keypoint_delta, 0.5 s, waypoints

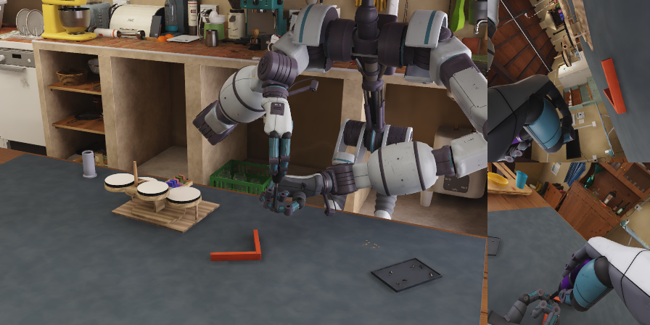R 91 537 1346, -3 100 0, -11 -1 -99, 25, tips 23 35 153, 34 79 154, 10 81 154. L 82 658 1341, -43 13 -89, 89 22 -40, 0, tips 25 -51 133, 28 -65 135, 9 -55 82. Base. Camera 1547, 0 37 93, 100 0 0

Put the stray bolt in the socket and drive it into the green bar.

R499484501498500484501500514t501523493i498490497m499487494 L500499501502502500501503500t499498499i500501499m500500500 B500500500
